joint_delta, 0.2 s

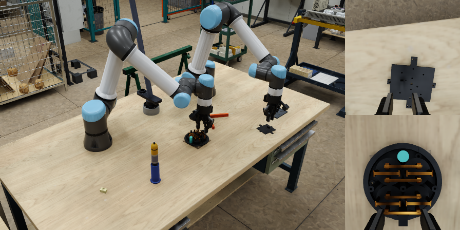R joints 38 20 110 128 91 130, 404 15 70, -1 -3 -100, -100 2 1, 49. L joints -8 17 113 130 90 -15, 598 363 78, 0 0 -100, -12 -99 0, 26. Camera 1393 -1133 1067, -62 59 -52, 68 73 0

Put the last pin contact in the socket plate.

R500504503507500500495
